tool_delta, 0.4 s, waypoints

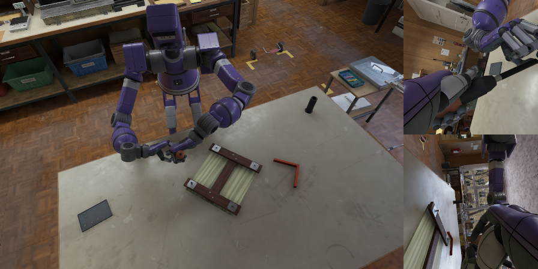R -166 939 598, 76 57 -32, 57 -34 74, 4, tips 17 33 107, 18 60 108, 6 43 70, -10 40 64. L -140 841 481, -12 77 -63, 99 16 1, 0, tips 65 -95 79, 21 -30 73, 5 -26 65, -11 -25 60. Base. Camera 1119, -4 79 61, 100 5 0

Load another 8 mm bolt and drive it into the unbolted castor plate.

R500500492500500500501t500500500i500500500m500500503r500500502 L493501496500500500500t499499501i500500496m500497495r500497496 B500500500
